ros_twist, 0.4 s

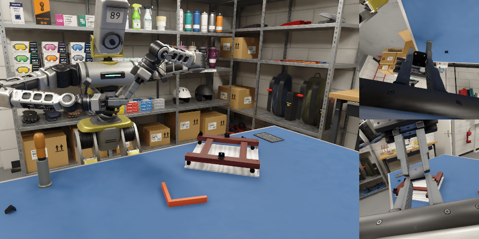R 387 -41 293, 35 94 0, 94 -35 0, 25. L 392 -27 318, -21 -54 -81, 94 -35 -1, 25. Base. Camera 1395 -386 507, -83 49 -26, 51 86 1

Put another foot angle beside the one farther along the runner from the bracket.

right_twist: {linear: {x: -0.001, y: -0.001, z: 0.000}, angular: {x: 0.00, y: 0.00, z: 0.01}}
right_gripper: {position: 0.039}
left_twist: {linear: {x: 0.001, y: 0.001, z: 0.000}, angular: {x: -0.01, y: 0.00, z: 0.00}}
left_gripper: {position: 0.022}
cmd_vel: {linear: {x: 0.000, y: 0.000}, angular: {z: 0.000}}
